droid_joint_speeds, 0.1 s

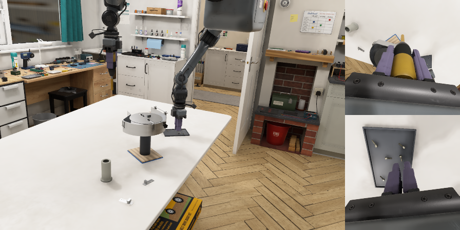R joints 43 38 -109 73 -33 -21 70, 318 -279 42, 0 0 -100, -77 64 0, 10. L joints 96 6 -114 71 -70 13 -8, 547 37 417, -1 0 -100, 27 -96 0, 36. Torso joints 688. Base. Camera -260 1127 652, 38 -86 -33, -91 -42 6

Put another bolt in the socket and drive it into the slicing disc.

[-0.09, -0.12, 0.02, -0.26, 0.07, 0.09, -0.04, 0.89, 0.00, 0.00, 0.00, 0.00, 0.00, 0.00, 0.00, 0.71, 0.000, 0.000, 0.000, 0.00]
